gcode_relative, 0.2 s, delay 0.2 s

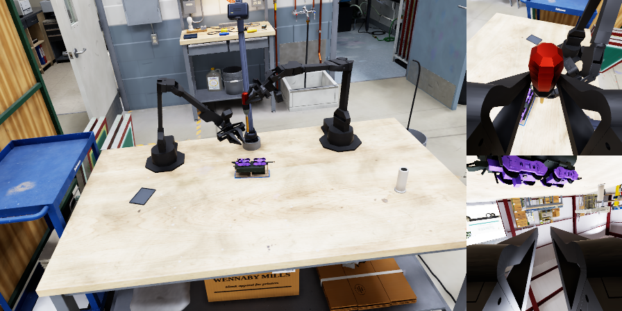R 215 -64 156, 86 47 -19, -46 88 7, 16. L 192 -22 350, 11 -81 -57, -99 -15 2, 30. Camera 1719 -132 1003, -85 1 -52, 7 99 -9

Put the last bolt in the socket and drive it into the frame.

T1 G91 G1 X30.3 Y-33.5 Z-1.2 A2.6 B5.6 C-11.4 S16.0
T2 G91 G1 X26.1 Y9.3 Z-27.7 A0.6 B-0.2 C3.6 S19.9
